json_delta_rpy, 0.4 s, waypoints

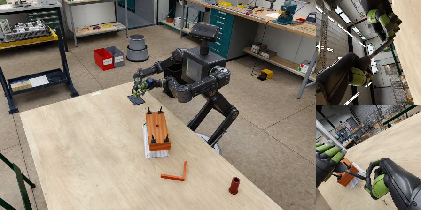R 439 -156 130, -15 93 -32, 99 14 -6, 0, tips 18 42 106, 22 50 107, 7 44 65, -10 42 58, -22 41 52. L 481 -83 224, 92 33 -20, -38 88 -30, 0, tips 16 -45 123, 16 -55 124, 6 -42 79, -10 -38 77, -22 -37 74. Base. Camera 1193 1204 1103, -45 -69 -56, -84 54 2

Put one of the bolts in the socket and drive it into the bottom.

{"right": {"position": {"x": -1.0, "y": 2.8, "z": 1.4}, "rotation": {"roll": 0.0, "pitch": -0.1, "yaw": 0.2}, "thumb": {"thumb_x": 0.9, "thumb_y": 9.4, "thumb_z": -5.5}, "index": {"index_x": -1.2, "index_y": -8.3, "index_z": -5.5}, "middle": {"middle_x": 0.1, "middle_y": -0.1, "middle_z": 0.4}, "ring": {"ring_x": 0.0, "ring_y": -0.7, "ring_z": 0.5}, "little": {"little_x": 0.6, "little_y": -0.2, "little_z": 0.4}}, "left": {"position": {"x": -0.8, "y": -1.8, "z": -0.1}, "rotation": {"roll": -0.2, "pitch": -0.3, "yaw": 0.5}, "thumb": {"thumb_x": 1.4, "thumb_y": -10.7, "thumb_z": -3.8}, "index": {"index_x": 2.0, "index_y": 11.0, "index_z": -4.0}, "middle": {"middle_x": 0.0, "middle_y": -1.5, "middle_z": -5.5}, "ring": {"ring_x": 0.0, "ring_y": -2.3, "ring_z": -10.9}, "little": {"little_x": 1.3, "little_y": -2.2, "little_z": -14.8}}, "base": {"forward": 0.0, "left": 0.1, "turn_left": 0.0}}
